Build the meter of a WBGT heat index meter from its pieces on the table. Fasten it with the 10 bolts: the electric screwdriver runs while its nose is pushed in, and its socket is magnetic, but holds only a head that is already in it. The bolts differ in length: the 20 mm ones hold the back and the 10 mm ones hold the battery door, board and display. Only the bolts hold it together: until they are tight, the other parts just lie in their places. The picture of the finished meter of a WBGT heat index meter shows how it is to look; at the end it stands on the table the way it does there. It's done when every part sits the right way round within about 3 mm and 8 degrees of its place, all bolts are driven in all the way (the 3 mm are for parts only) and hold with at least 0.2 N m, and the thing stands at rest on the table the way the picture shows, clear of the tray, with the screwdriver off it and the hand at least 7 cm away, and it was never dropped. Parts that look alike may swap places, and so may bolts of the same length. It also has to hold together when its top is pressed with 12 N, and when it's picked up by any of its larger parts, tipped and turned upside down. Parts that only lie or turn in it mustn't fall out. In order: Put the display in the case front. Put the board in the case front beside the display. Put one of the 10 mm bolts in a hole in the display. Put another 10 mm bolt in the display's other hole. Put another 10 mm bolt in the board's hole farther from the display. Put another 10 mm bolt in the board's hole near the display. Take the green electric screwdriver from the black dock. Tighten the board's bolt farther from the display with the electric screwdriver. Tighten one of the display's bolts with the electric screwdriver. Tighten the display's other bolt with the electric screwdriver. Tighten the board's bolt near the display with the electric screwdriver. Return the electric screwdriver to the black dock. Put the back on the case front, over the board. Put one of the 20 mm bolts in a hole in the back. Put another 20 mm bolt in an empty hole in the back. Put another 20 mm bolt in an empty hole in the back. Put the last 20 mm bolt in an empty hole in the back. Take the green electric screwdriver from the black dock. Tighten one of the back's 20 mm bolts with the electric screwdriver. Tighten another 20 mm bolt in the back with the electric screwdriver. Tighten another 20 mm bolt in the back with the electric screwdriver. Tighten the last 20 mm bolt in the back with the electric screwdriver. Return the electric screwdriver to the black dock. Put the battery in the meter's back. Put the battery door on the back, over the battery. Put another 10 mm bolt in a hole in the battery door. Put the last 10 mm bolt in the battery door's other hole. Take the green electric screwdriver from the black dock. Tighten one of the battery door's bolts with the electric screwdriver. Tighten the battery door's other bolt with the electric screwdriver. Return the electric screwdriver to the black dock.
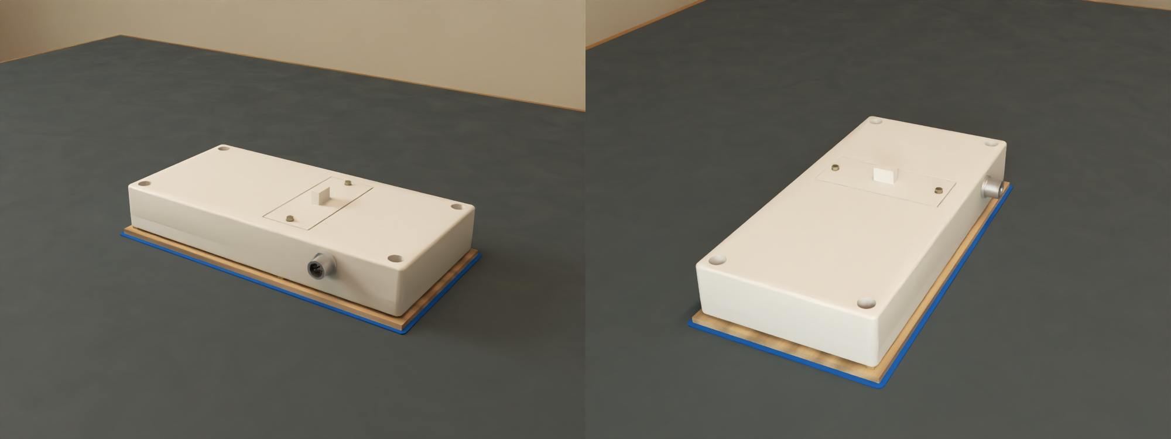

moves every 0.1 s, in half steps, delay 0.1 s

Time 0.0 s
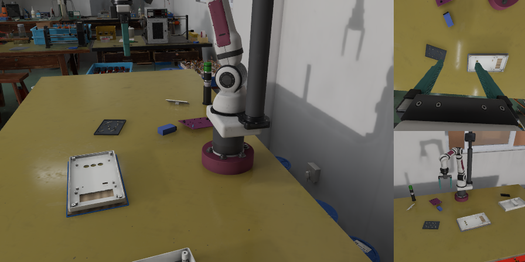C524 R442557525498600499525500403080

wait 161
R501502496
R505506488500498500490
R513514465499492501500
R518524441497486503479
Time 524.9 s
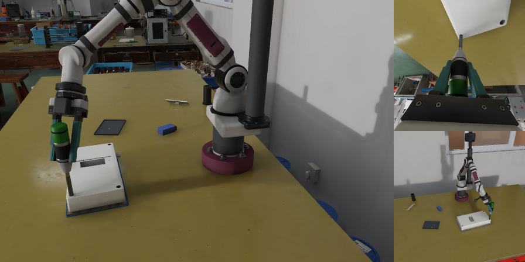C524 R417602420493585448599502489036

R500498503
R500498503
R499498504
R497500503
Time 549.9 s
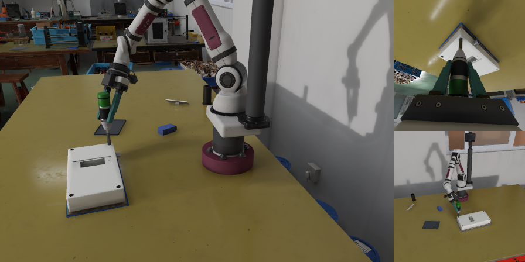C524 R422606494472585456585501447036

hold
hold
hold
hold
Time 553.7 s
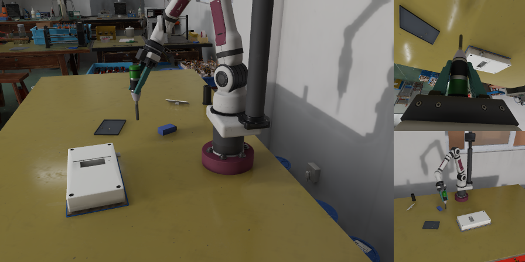C524 R443592530454584472553501415036

R558494599501536499500
R557492601501534499500
R556492602501534499500
R557494604501536499500
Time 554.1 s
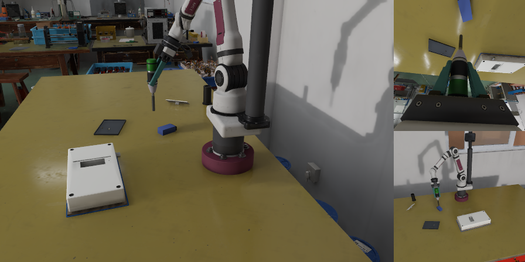C524 R455590551449584484531500405036

R561494602501536499500
R561496599501536499500
R561496599501538499500
R563494600501538499500
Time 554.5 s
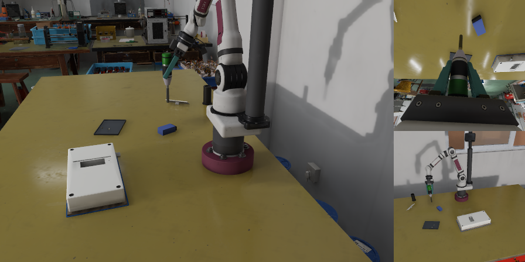C524 R468589573447585496506500400036

R564492602501536499500
R563488600501536499500
R561486599501536499500
R564488599503536497500
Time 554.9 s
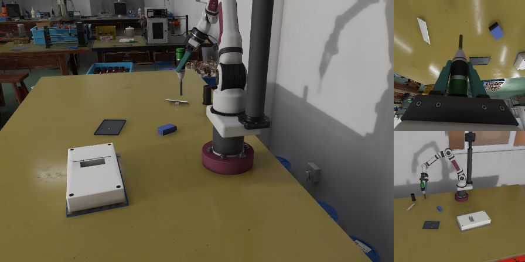C524 R481588593448585510481499402036

R564492599503536500500
R563494600503536500500
R560494601503538500500
R561490602501538499500
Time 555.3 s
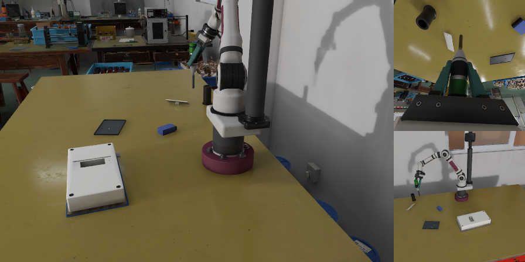C524 R495586614452585522457500410036

R560490598503534500500
R555496588503530500500
R542512570503526500500
R526538543503518500500
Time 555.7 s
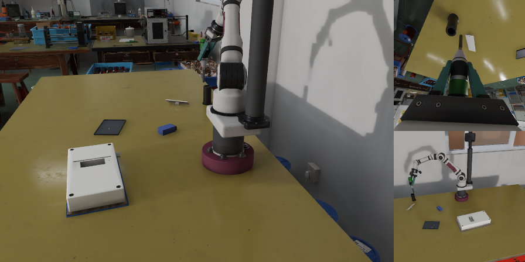C524 R507585633459585533437500422036

R512560519
R506576505
R503580500
R503582500
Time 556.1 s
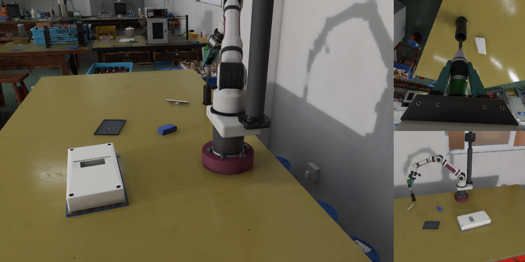C524 R511596639462585537431500427036

R503568500
R503546500
R503528497
R500516497
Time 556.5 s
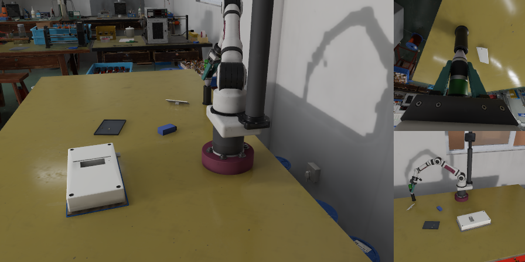C524 R512610639462585537431500427036

R500510500
R501504501500500497500
hold
hold
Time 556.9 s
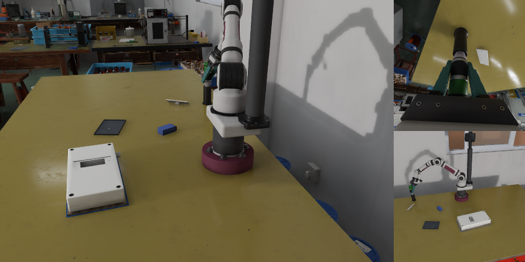C524 R511612639461585536431500427036

hold
hold
R503502500501500499530
hold
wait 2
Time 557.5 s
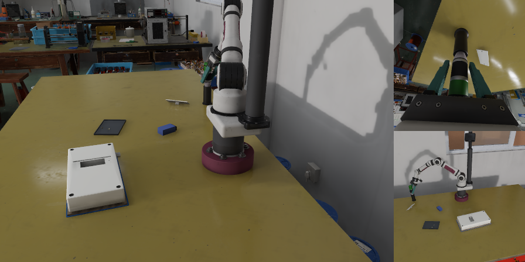C524 R512612639462585537431501427056

hold
hold
R500498500
R501494499
R507484493
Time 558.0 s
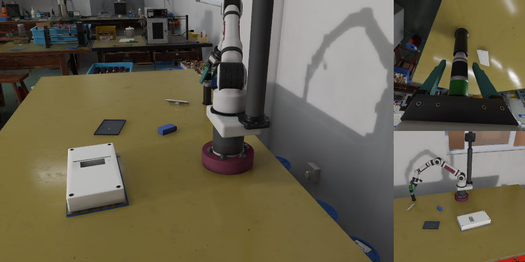C524 R512612639462585537431501427066

R516466485
R522450479
R524442476
R520448478
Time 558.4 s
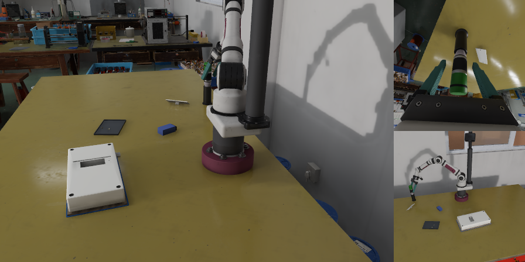C524 R514606636462585537431501427066

R513464485
R507482493
hold
hold
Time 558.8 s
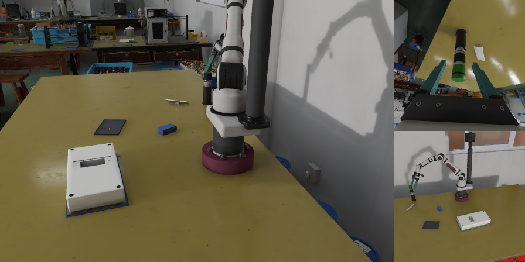C524 R517598633462585537431501427066

hold
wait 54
R500500500500500500503
R500496497
R500490492500498500495
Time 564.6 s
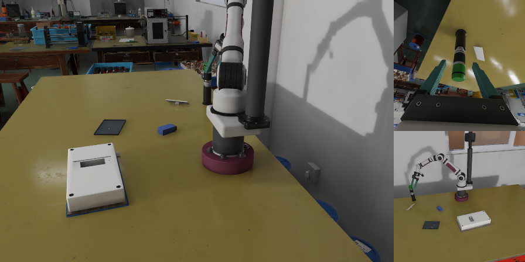C524 R517598633462585537431501427069

R496472475500494497500
R488450457500488494492
R484434440500484494500
R484426429500482494495
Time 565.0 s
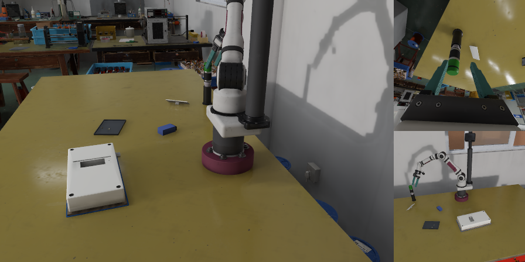C524 R516590626462586535435503424056

R485424421498482493500
R485422419497480492500
R483424417497478492500
R483430414497476492500
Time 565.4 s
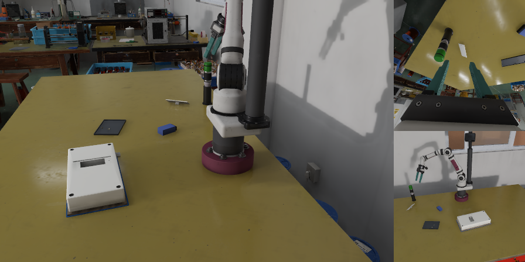C524 R513575610463588531446507416051

R483442409497474492500
R484452404495472490500
R484470399497470489500
R481488393497468486500
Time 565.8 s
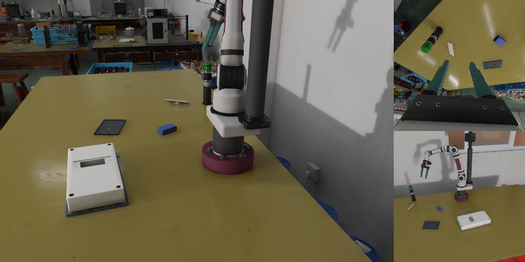C524 R509563592464590524462509408051

R479506392497462486500
R482518395495458485500
R477528398495452482500
R469534404496446478500
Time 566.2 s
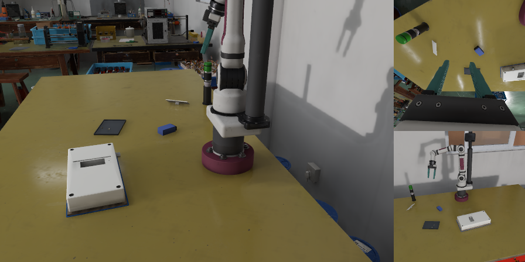C524 R505565570469594515489512401051

R455540421496442478500
R442544442496442478500
R437556459496448480500
R439572475498458485500
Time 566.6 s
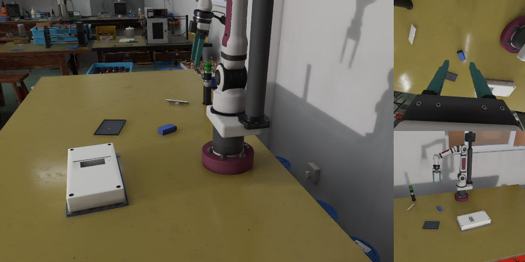C524 R495574555482598504529509405051

R444588484497468489500
R446598491498474490500
R449602494498476493500
R452600497500478494500
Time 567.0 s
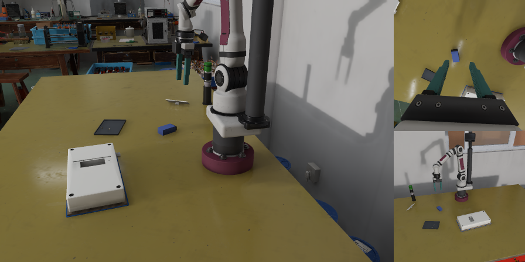C524 R483592552491600499551503414051

R456600498501480496500
R457602499501482496500
R460596499501484496500
R462586498501486496500
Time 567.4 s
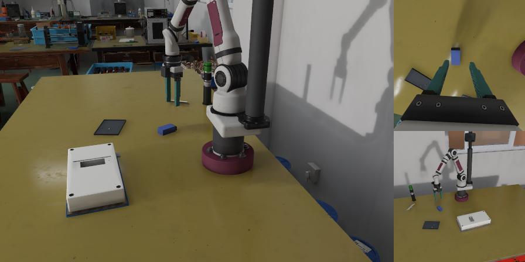C524 R474613552497600497562500422051

R470564497501490499500
R483540498501494501500
R492518500
hold
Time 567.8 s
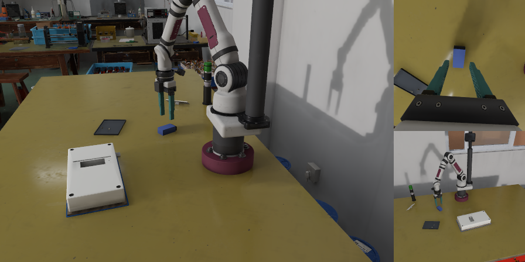C524 R469625551499600498567499426051

hold
hold
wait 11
R500508500
R500520503500498500500
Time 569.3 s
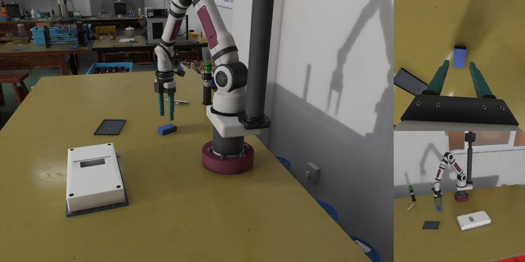C524 R468625551498600498567500426051

R500534503
R500544503
R499542501500500500500
R500530500
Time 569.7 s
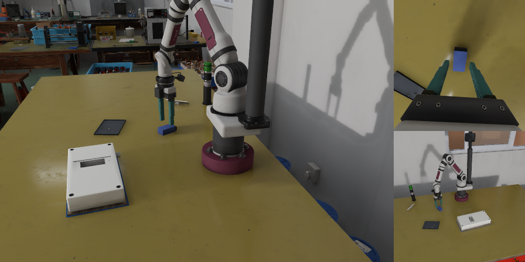C524 R468632552498600498568499427051

R500514500
R500506500
hold
hold
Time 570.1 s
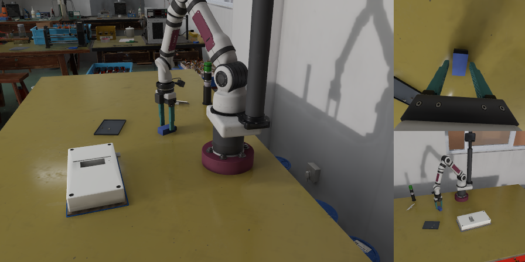C524 R468636552498600498568499427051

R500498500500500500492
hold
hold
R500500500500500500492
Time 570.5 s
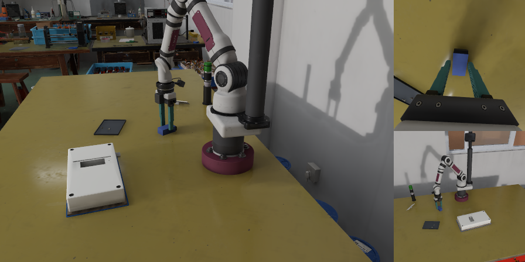C524 R468636552498600498568499427043

hold
R500500500500500500492
hold
hold
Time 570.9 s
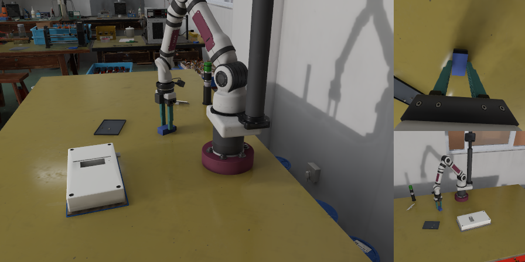C524 R468636552498600498568499427035

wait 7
R500494500
R500486500
R498478496
R495472490
R483468471500504500500
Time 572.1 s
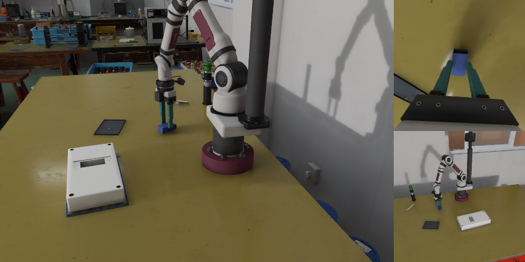C524 R468633551498600498568499427035

R469470448497508500500
R458468427497510500500
R452466416494510500500
R450468409494512500500
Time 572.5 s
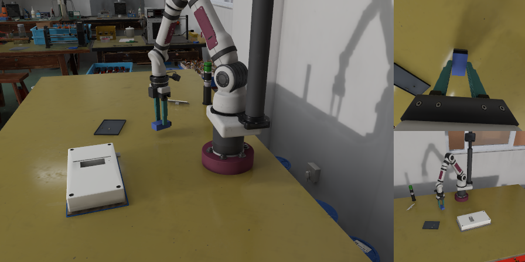C524 R463627542499600498564499423035

R449474408494512500500
R446480408494512500500
R446484408493512502500
R445488406493512502500
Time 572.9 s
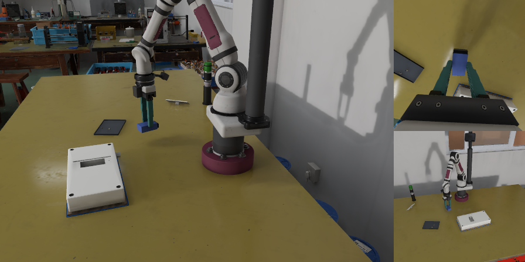C524 R453621523499600497558498418035

R442490406493512502500
R443492405493514502500
R442492404493514502500
R443492405496512502500
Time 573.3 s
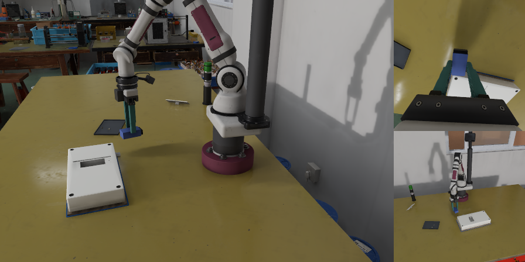C524 R441619504498600494550496413035

R446496408494512500500
R445500406493512502500
R443506405493512502500
R448512412496512502500
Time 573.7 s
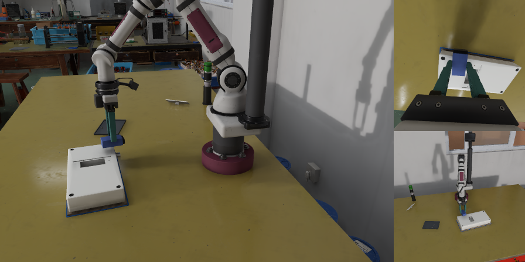C524 R430618485498600492542494410035

R454514423496510502500
R466512445496508502500
R479508467
R491504486497502503500
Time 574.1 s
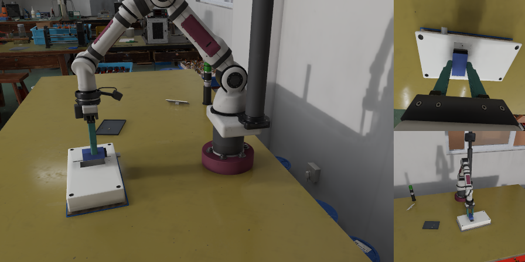C524 R421620469497600491536492407035

R496502496
hold
hold
hold
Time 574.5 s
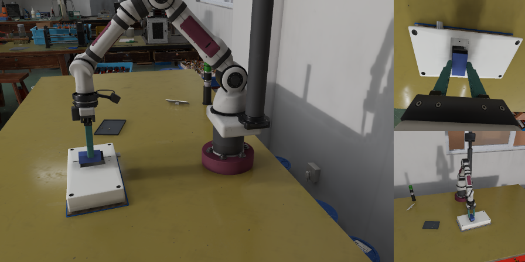C524 R420621468496599490535492407035

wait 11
R500500500
R500504500
R500508500
R501510501
R500510503
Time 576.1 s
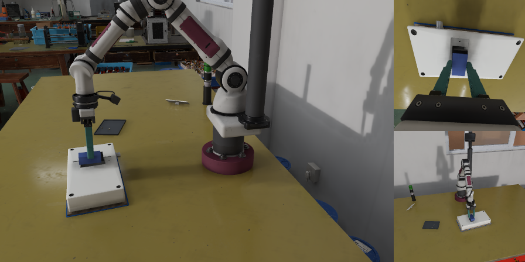C524 R420622468496599489535492407035

R500508503
R499506501
R500504500
R501504501
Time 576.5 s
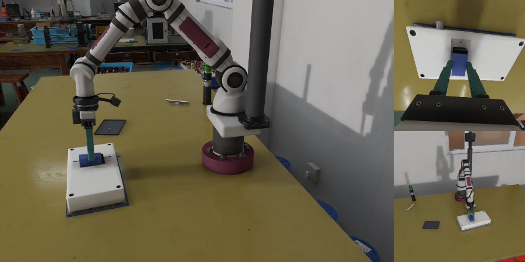C524 R420624468496599489535492407035

R503502503
R504502504
R503502506
R502502504504500498500
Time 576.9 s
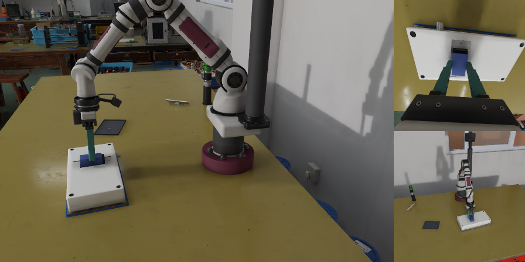C524 R421624469495599489535492407035

R500502500510500498500
R499504499513500498500
R499506499511500499500
R499504499508500500500
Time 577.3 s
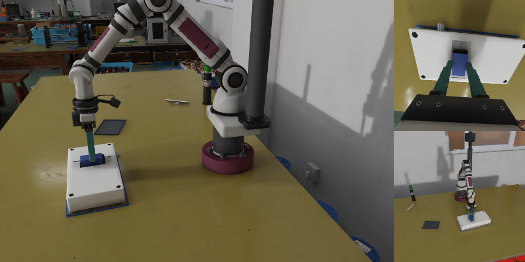C524 R420625469497600496534497406035

hold
hold
R499500501
hold
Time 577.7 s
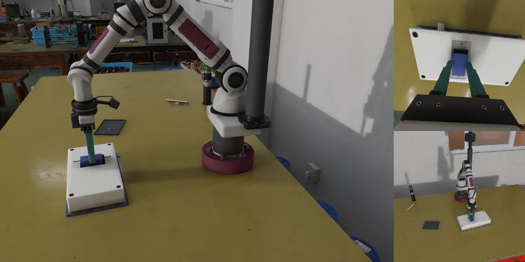C524 R420625469497600498534499406035

hold
R500500500
R500502500
R500504500
R500506500
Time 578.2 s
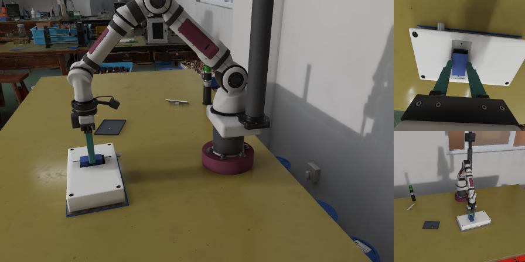C524 R420625469497600498535500406035

R499508499
R499510499
R499508499
R500506500
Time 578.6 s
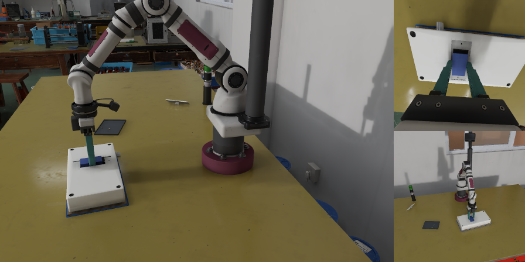C524 R420627469497600499535500406035

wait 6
R500500500500500500490
hold
R501500499500500500515
R501500499500500500508
R500500500
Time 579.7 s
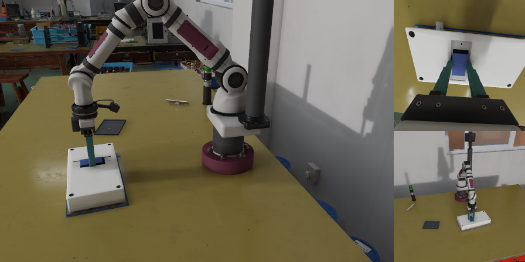C524 R420628468497600498535500406035

hold
R500496500
R500488500
R500474500
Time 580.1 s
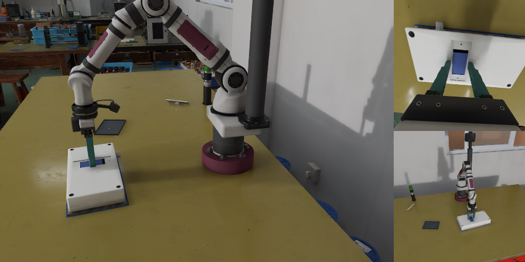C524 R420628468497600498535500406043

R499456501
R500450503
R500462500
R500480500
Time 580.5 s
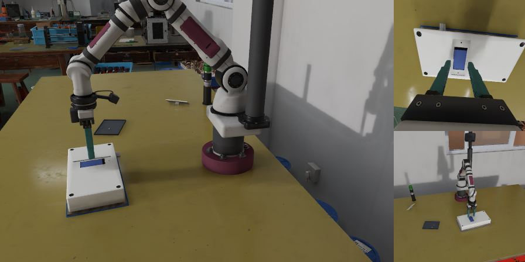C524 R420620469497600498535500406043

R499492499
hold
hold
hold
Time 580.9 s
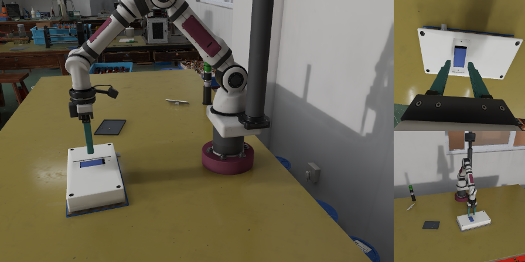C524 R420617469497600499535500406043

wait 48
R500500500500500500503
R502500507
R503502514503502500490
R510504539507504501500
R522506568513506501478
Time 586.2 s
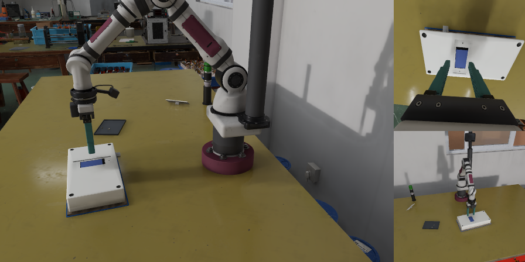C524 R421617471497600500534501406046

R531506591517510499500
R533506600518512498486
R535506607520512499500
R536504609521512500500
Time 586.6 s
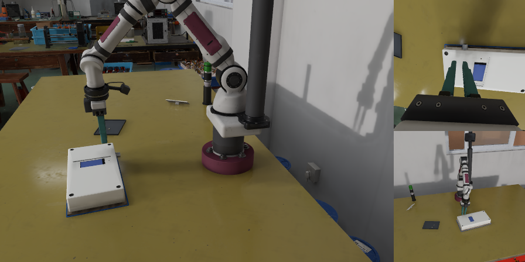C524 R427618490497599510527511404015

R538504610521512500500
R539506611523512499500
R541506613521512498500
R541504613521512498503
